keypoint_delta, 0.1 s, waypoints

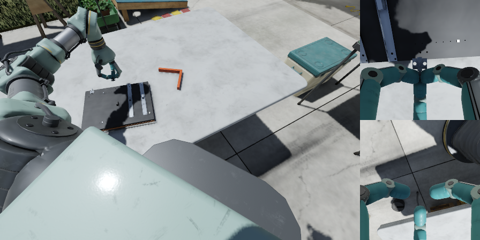R 479 341 71, -1 100 0, -93 -1 36, 30, tips 0 -23 132, 20 12 132, -20 11 133. L -315 531 561, 6 99 -10, -79 -1 -61, 0, tips 0 8 133, 7 -5 132, -6 -3 132. Base. Head 30 59. Camera 1372, 0 85 52, 100 0 0

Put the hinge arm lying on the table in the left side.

R500500500495500502503500499i500500500m500501500 L495536503494499495499500504t500497498i496505496m501500500 E499500
